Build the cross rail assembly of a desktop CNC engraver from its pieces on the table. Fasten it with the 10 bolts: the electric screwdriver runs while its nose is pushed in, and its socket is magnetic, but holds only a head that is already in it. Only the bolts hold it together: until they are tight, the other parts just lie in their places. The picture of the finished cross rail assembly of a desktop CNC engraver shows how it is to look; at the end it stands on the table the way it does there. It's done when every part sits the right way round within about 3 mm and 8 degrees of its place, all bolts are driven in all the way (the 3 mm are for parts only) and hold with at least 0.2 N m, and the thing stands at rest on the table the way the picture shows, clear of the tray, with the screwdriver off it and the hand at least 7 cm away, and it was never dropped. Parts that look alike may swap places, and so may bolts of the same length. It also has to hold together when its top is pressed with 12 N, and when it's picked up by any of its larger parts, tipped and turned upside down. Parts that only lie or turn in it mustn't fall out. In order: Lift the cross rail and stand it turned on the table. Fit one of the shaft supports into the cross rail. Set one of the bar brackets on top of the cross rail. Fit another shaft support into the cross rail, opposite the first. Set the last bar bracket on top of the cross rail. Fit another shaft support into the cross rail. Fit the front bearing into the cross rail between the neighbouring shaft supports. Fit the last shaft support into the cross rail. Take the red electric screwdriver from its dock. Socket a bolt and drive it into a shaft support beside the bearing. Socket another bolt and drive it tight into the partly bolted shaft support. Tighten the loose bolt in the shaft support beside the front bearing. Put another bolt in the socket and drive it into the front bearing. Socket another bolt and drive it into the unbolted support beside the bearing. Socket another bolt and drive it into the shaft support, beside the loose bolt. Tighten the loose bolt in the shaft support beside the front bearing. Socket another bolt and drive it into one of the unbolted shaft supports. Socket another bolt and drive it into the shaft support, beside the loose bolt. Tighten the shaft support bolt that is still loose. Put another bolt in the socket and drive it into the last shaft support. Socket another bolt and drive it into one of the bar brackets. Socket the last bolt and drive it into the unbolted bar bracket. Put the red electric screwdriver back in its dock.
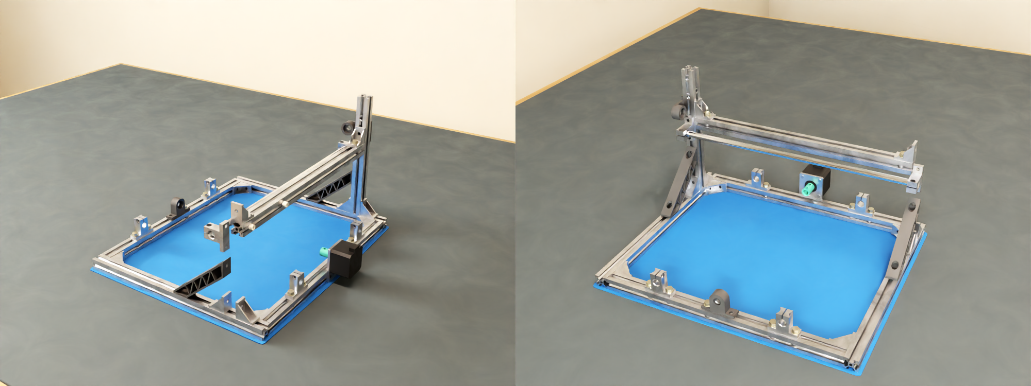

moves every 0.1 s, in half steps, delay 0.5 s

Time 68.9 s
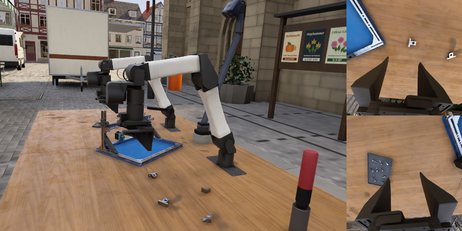C512 R424576599501600500539499408075 L482577464501600501539501408075

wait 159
R497496496498500502500 L500500500500500502500
R496492489497498507481 L500500500501502504500
R495484476496494511500 L502502500501508506500
R499478457495490515500 L507504494502514510500
R508464429494484520500 L510508490501524514500
R517452403489478525500 L512512487500532520500
R522444389485472527500 L514516487498538523500
R528442388483470528500 L514518487497540525500
R537442390483472526500 L514522487495540526500
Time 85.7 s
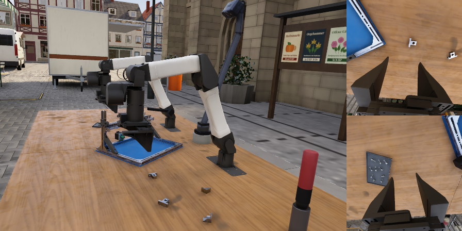C512 R424575596499600499541500409056 L482578463499600502535502407075

R544444395481472526500 L514524489495540524500
R544448407482476522500 L513522491494536522500
R540452425483480518500 L511518494493530518500
R528462447486486513500 L507510496495520513500
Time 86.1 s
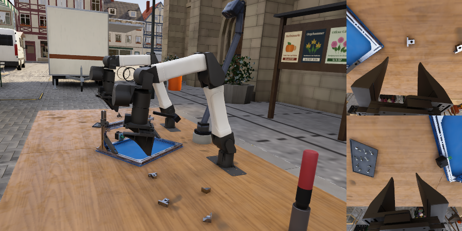C512 R428569579487599492555500416056 L484581461488599503515504401075

R516472468490492510500 L505504497498512509500
hold
hold
R497484495
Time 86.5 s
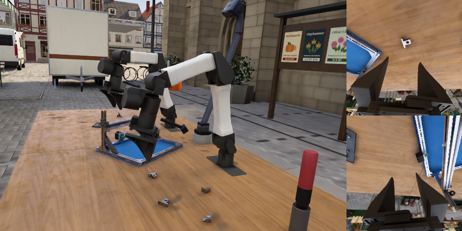C512 R436562564479596481567499426056 L486585460477597503493502400075

hold
hold
hold
hold
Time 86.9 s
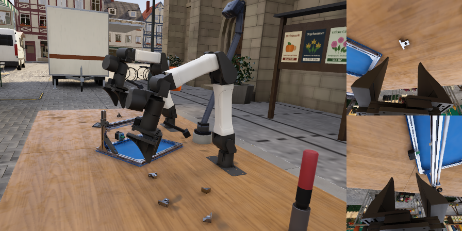C512 R438561560478595478570499428056 L487586459474597503488500401075

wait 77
R497488496
R499494494498500502500 L500498500
R500502492500500500500 L498498500500500502500
R509508482502498498500
R518514470501496496500
R532522455503492493500
R542528445504490491500
R548528437506488491500
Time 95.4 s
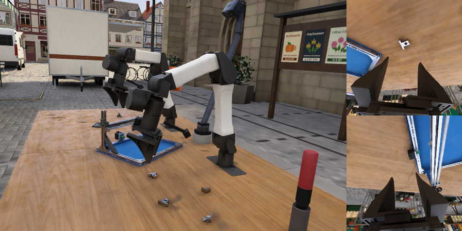C512 R439560560478595477570499429056 L487586459474597503488500401075

R554524436504488491500
R553524438505488493500
R550528443503488493500
R540538455503492495500
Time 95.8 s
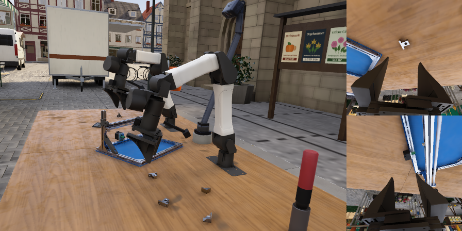C512 R443563554481596477573498431056 L487586459474597503488500401075

R531546471505494495500
R518550480
R510552488
R505550493
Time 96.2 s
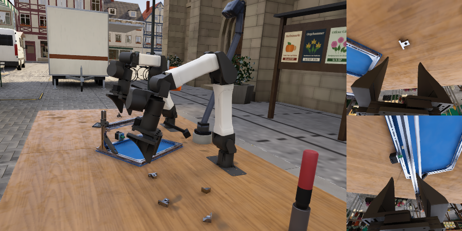C512 R451567543486597478577496437056 L487586459474597503488500401075

R501542496504500497500
R502532498
R504522497
hold
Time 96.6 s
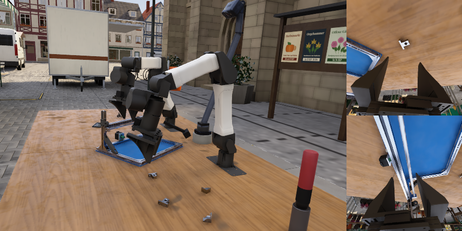C512 R455573539488597479579496439056 L487586459474597503488500401075

hold
R504514497502500498460
R504514497502500498460
R502514498502500498460
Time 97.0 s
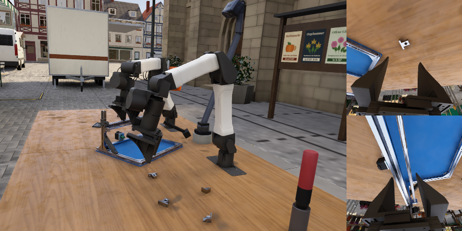C512 R454577539489597479579496439056 L487586459474597503488500401075

R502514500504500499490
R504514499504500499490
R502512500504500497490
hold
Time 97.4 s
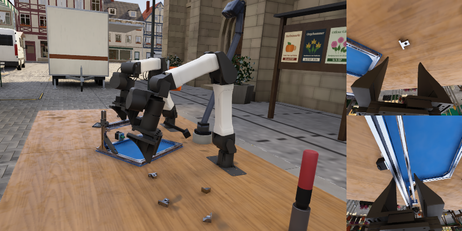C512 R455577539489597479579496439034 L487586459474597503488500401075

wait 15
R501500496498500500500
R500484490492500502500
R499470486488500502500
R500460480484500503500
R499448476480500502500
R498436472474500503500
R498428470474498503500
R496424470472498502500
R496422470471498500500
R498426470473498497500
R503418477475502497500
R509408484473506499500
R516418489475514499500
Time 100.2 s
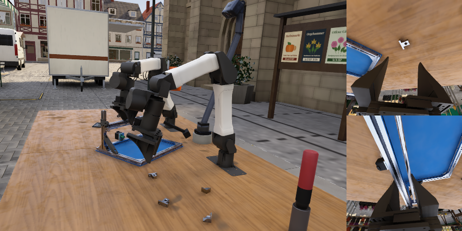C512 R454575539490597477579494438034 L487586459474597503488500401075

R522432496479522498500
R524436495477528498500
R521436494476532501500
R520436488474534501500
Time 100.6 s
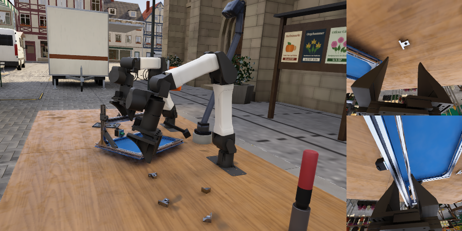C512 R454569537491596473578489438034 L487586459474597503488500401075

R518440480474536501500
R520444480474536501500
R520446480474536501500
R521446482474538501500
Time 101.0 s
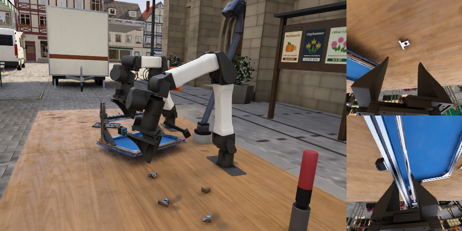C512 R457568539490596474568488427034 L487586459474597503488500401075

R522444479474538501500
R521444482476538501500
R521444482475536499500
R521444483475536499500
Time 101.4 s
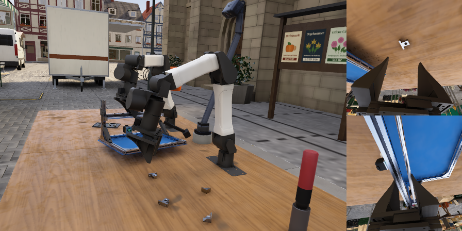C512 R460568540486596476550486415034 L487586459474597503488500401075

R521444482475536499500
R523444481476538501500
R522446479476538501500
R524446479476538501500
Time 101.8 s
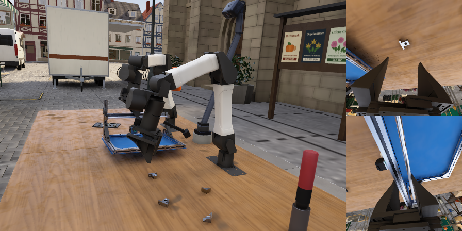C512 R463568541482596480530486406034 L487586459474597503488500401075

R522446477476538501500
R522446477476538501500
R522448477476538501500
R522448477476538501500
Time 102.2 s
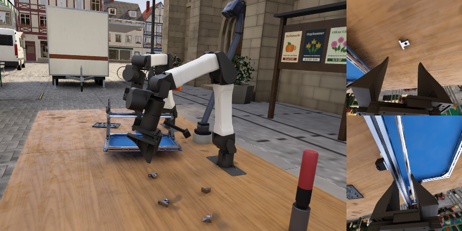C512 R467568542480597484508485401034 L487586459474597503488500401075

R522446477476538501500
R518450476476534501500
R515456474476530503500
R509462472476522505500
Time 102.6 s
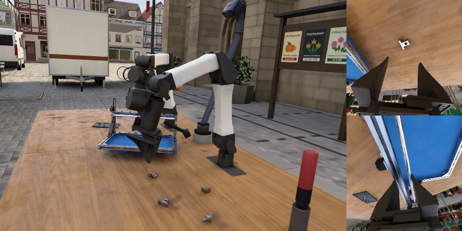C512 R471568541479597488486485402034 L487586459474597503488500401075

R502464469475514507500
R496464468473508508500
R493464467
R493460467473502508500
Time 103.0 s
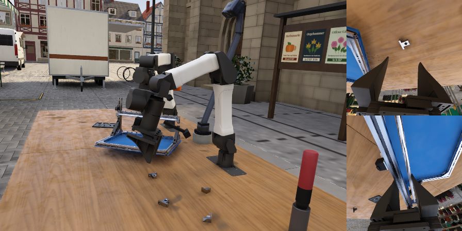C512 R475568541479597492469486406034 L487586459474597503488500401075

R494454469
hold
hold
hold
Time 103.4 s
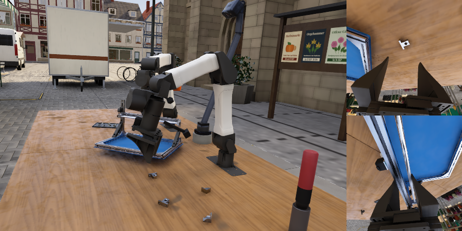C512 R476571541479598494461486409034 L487586459474597503488500401075

hold
hold
hold
hold
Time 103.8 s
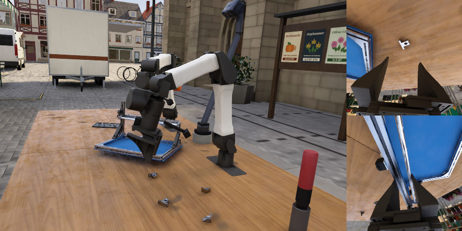C512 R476572541479598494461486409034 L487586459474597503488500401075

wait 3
R494452473475500507500
R495466475481500506500
R495474475483498506500
R494476471
R494478471483498506500
R492478471485500505500
R493482477490500502500
R499492484498498500500
R502498491502498498500
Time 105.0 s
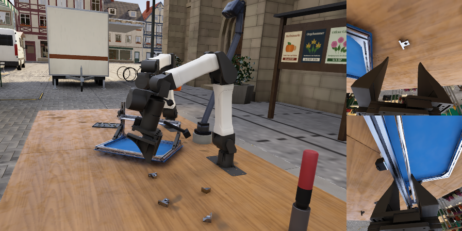C512 R476574541479598495462487408034 L487586459474597503488500401075

R502502502505498497500
R505506505509498496500
R505508505
hold
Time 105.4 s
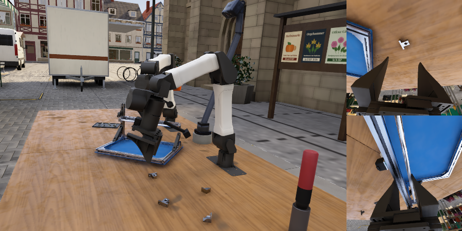C512 R476576541480598498462490408034 L487586459474597503488500401075

R506506507
hold
hold
hold
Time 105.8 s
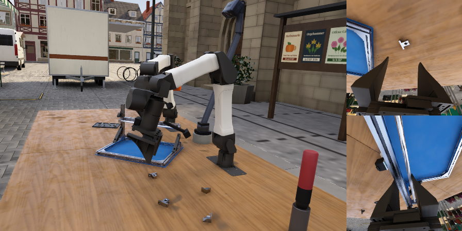C512 R477577541481598500462492408034 L487586459474597503488500401075

hold
hold
hold
R503502504504498499500
R498498498500500500522
R498496498
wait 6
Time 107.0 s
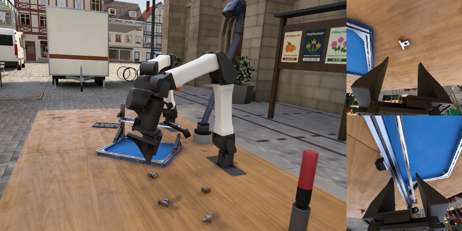C512 R476576541481598499462492408056 L487586459474597503488500401075

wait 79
R500496498 L497500505500502502465
R500488498498500500500 L494506511501504506500
R501480496496500501500 L490518522503508514500
R504472497494500501500 L486534540506514521500
R505458497492498502500 L484544554510520529500
R508446498490498502500 L485548558511522533500
R503438504488496500500 L489544555508522531500
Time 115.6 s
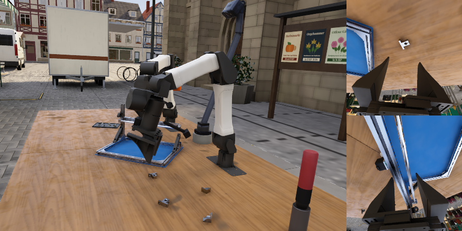C512 R476576541481598499462492408056 L487586460474597504487500401050

R490440510488494500500 L494532542507516523500
R476448521490490500500 L496518529503512516500
R460462535492484500500 L499508516
R445464550492478500500
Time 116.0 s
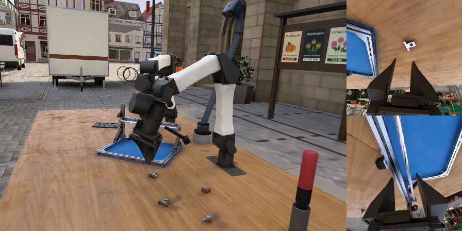C512 R476574541481598498463491408056 L485591465466594508481502402040

R435458564492472502500
R432456575491470504500
R433460583491468506500
R432470589491470508500
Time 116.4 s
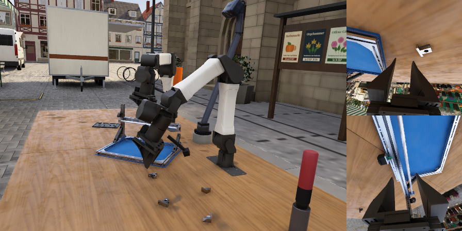C512 R474565543481598492466486407056 L484598472454587516472503404040

R427480594494474509500
R426492597497480513500
R428508598498488513500
R432520599500494512500
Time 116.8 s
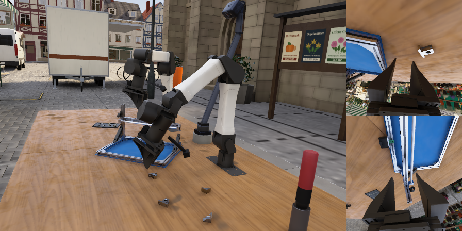C512 R463559553481597485482482403056 L484598472454587516471503404040

R438526604502496512500
R441528610504498511500
R445530613506498511500
R454534615508498511500
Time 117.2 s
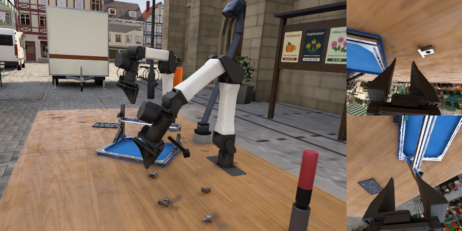C512 R450556569478596480497479402056 L484598472454587516471503404040

R465534617508500511500
R475536619508500511500
R481536620510502510500
R487538619510502508500
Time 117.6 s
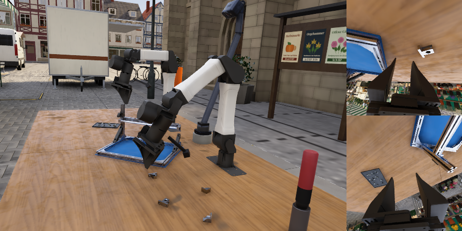C512 R440560585473595482500481402056 L484598472454587516471503404040

R495538615512502508500
R503538606512500508500
R510532588509500506500
R511524565
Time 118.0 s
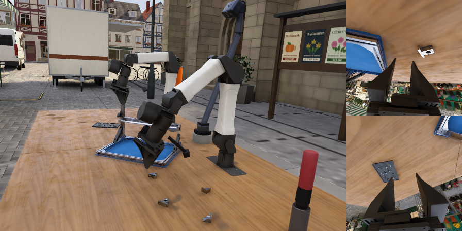C512 R433567608467594488501487401056 L484598472454587516471503404040

R508514539503500504500 L499498506500502502500
R504506520
R502502508500500502500
hold
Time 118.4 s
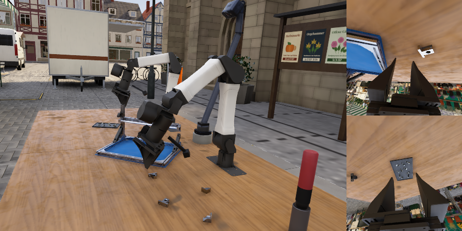C512 R432574627464593495500495400056 L484598472454587516471503404040

hold
hold
hold
hold
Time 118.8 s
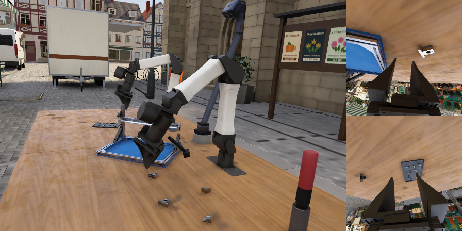C512 R433576634463593497500497400056 L484598472454587516471503404040

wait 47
L498498502
R498500500 L497496496500498502500
R496500499500500500500 L494494493502494500488
L493494493508488498500
L491492494512484498500
L490490492518476496500
R496498501 L490484492522470496500
L490480492523466493500
L488480492525464493500
L488480492527464492500
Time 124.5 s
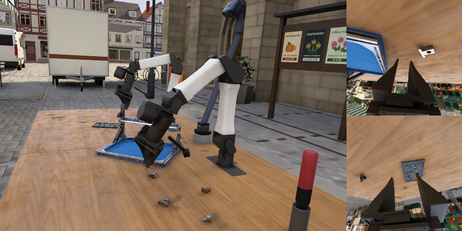C512 R433576633463593497500497400056 L484598472454587516475505403028

L490482492527464492500
L494482493527464491500
L497486495527464491500
L499488496526464489500
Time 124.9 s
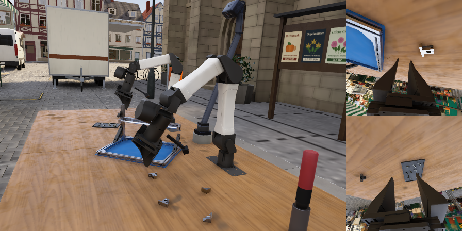C512 R433576634463593497500497400056 L482595470453586518492516402028

L499490496526464489500
L501492494526466487500
L503494493526466487500
L504496491525464485500
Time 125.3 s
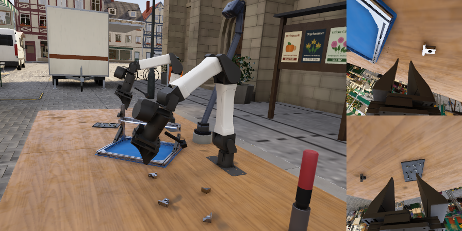C512 R433576633463593497500497400056 L481592469453586521514531406028

L504498491523464483500
L504498491523464481500
L504498491523464481500
L506500489523464481500
